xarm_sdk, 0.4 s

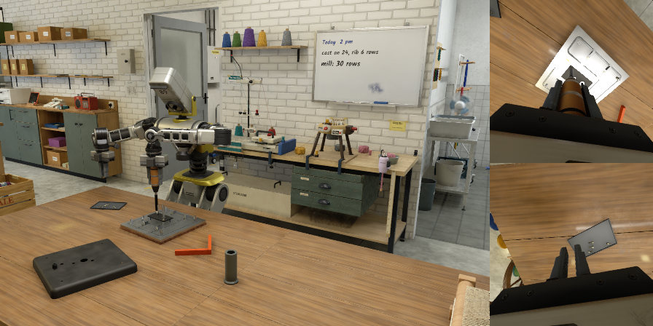R 371 -240 142, 1 0 -100, -17 98 0, 14. L 423 173 184, 0 0 -100, -36 93 0, 35. Base. Camera 1592 1381 666, -82 -52 -24, -54 84 0
right.set_servo_cartesian([370.7, -239.8, 142.2, 179.9, 0.5, -169.9])
right.set_gripper_position(106)
left.set_servo_cartesian([423.2, 172.8, 183.8, 179.8, 0.0, -158.9])
left.set_gripper_position(273)
base.move(0.0, 0.0, 0.0)

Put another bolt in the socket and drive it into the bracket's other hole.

right.set_servo_cartesian([370.8, -239.5, 142.2, 179.9, 0.5, -169.9])
left.set_servo_cartesian([423.2, 170.4, 185.0, 179.7, 0.0, -158.9])
left.set_gripper_position(0)
